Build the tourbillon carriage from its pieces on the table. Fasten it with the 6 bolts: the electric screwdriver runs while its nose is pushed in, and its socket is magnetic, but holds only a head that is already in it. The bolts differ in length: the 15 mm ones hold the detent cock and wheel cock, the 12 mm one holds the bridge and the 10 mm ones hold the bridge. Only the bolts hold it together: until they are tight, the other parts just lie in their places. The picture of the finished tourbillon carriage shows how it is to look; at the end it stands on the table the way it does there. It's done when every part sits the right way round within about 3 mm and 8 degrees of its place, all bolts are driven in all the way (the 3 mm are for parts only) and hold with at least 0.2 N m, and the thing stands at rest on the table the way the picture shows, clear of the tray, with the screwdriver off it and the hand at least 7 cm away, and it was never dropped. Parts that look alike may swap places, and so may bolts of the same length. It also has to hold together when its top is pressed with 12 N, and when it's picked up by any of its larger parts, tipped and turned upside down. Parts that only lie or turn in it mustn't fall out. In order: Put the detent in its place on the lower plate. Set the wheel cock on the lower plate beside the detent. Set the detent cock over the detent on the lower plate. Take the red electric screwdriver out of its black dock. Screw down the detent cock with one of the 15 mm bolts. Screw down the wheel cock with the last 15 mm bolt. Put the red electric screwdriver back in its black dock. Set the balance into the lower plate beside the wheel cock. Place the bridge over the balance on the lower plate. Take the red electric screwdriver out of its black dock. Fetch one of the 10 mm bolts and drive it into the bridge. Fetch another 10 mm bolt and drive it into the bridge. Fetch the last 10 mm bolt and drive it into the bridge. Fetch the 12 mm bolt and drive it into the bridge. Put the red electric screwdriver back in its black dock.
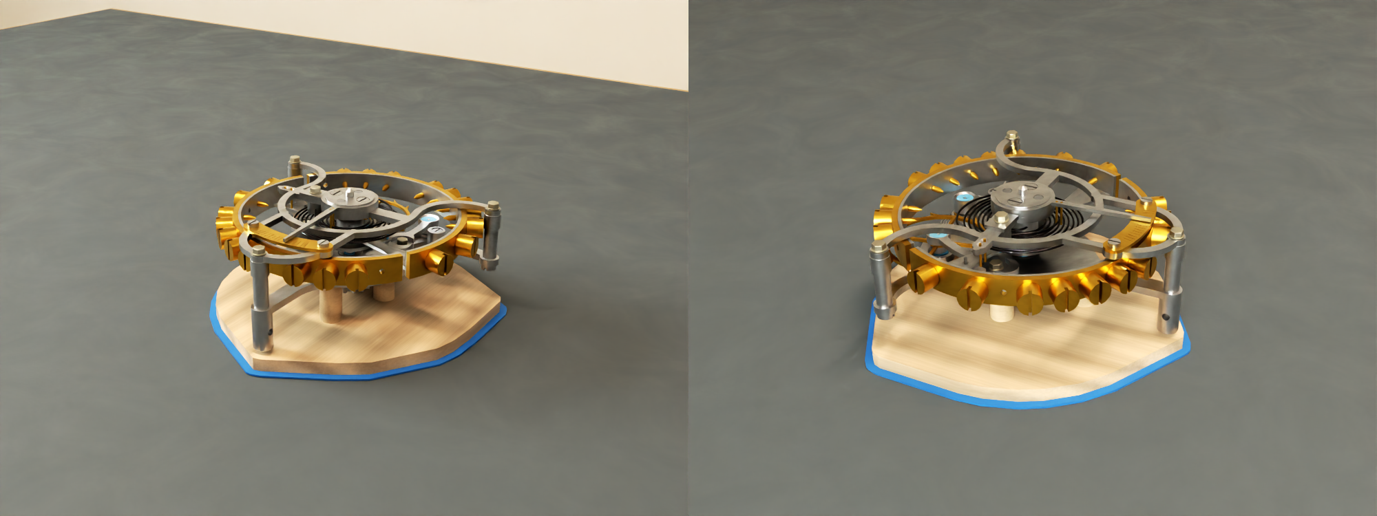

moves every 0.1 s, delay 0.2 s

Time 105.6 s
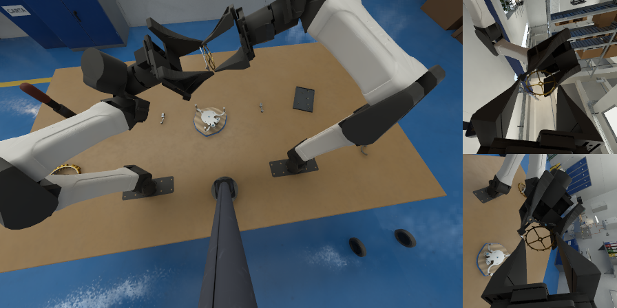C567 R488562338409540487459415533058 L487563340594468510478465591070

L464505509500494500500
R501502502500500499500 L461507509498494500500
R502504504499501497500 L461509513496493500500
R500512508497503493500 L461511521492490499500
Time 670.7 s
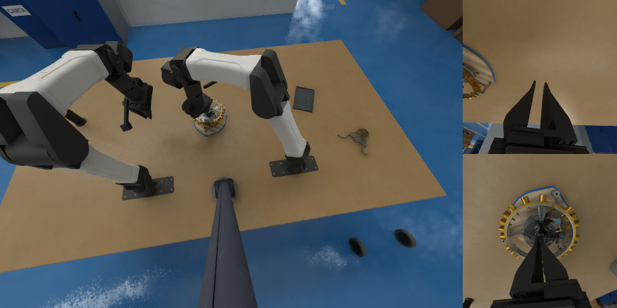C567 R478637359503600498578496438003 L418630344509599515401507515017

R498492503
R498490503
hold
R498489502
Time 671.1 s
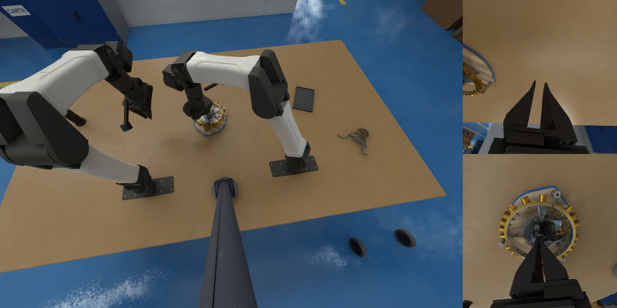C567 R478639359503600498578496437003 L418630344509599515401507515017

R498491501503500502500
R498493501502500502500
R498493501
hold
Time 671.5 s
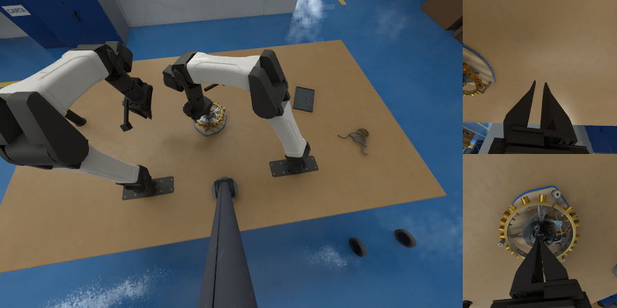C567 R478639359503600498578497437003 L418630344509598515401507516017

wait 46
R498493502
R497493503
R496494504
R495494505503500503500
R494494505
R495494506
R495494507
hold
hold
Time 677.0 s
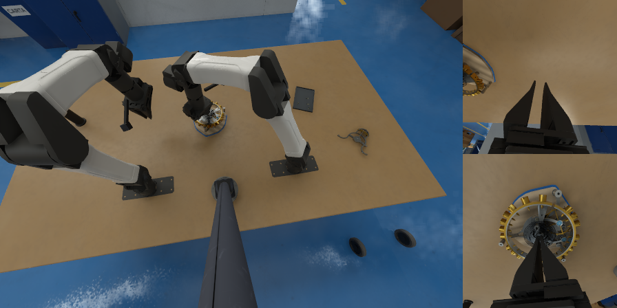C567 R478639359503600498578497437003 L418630344509598515401507516017

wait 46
R496495504
R498498501501500501500
R500499500500500500515
R500499501500500500507
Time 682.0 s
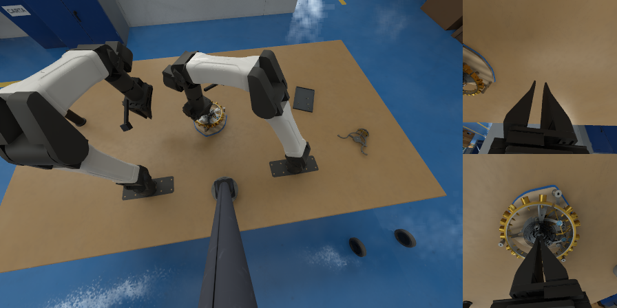C567 R478640359503600498578496437003 L418630344509598515401507516017

hold
hold
hold
R498499501
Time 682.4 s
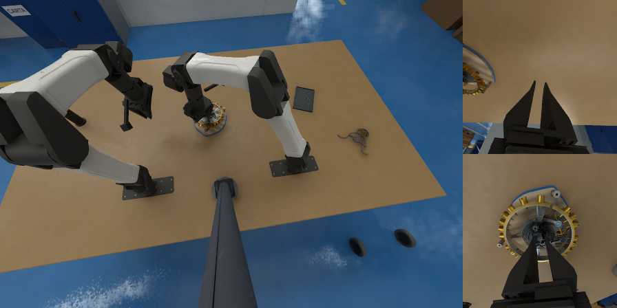C567 R478640359504600498578495437018 L418630344509598515401507516017

R498498501
R498496502
R498491501
R499486500501500501500
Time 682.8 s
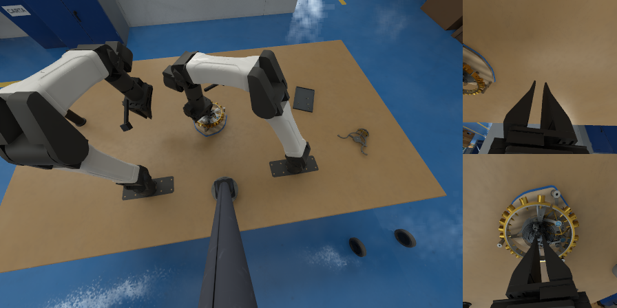C567 R478639359503600498578496437010 L418630344509598515401507516017

R500483501501500501500
R500482500501500502500
R500481500502500502500
R500484501502500503500
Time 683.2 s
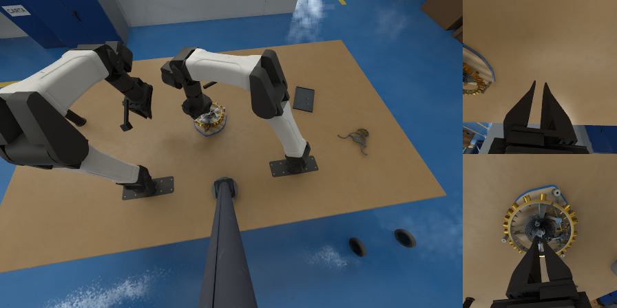C567 R477635359503600498578497437010 L418630344509598515401507516017

R499488501
hold
hold
hold
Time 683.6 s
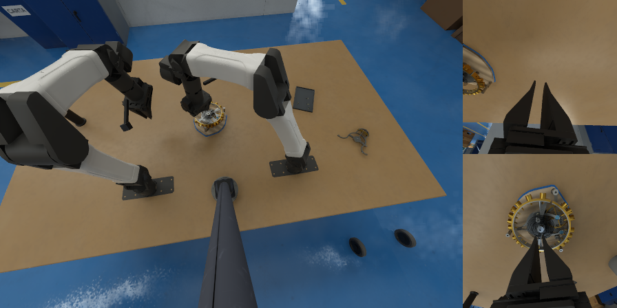C567 R477631359501600499578499437010 L418630344509598515401507516017

R500495500
hold
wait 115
R501496501501500500528
R505496505501502500500
